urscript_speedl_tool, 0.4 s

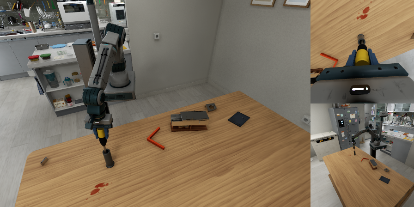R -264 575 531, -6 100 -1, -100 -6 -3, 34. Base. Camera 811, -1 59 81, 100 2 0

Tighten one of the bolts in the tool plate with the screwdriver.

speedl(in_tool([-0.043, -0.057, -0.178, 0.00, 0.00, -0.11]), a=5)
rq_move(198)
set_base([0.000, 0.000, 0.000])
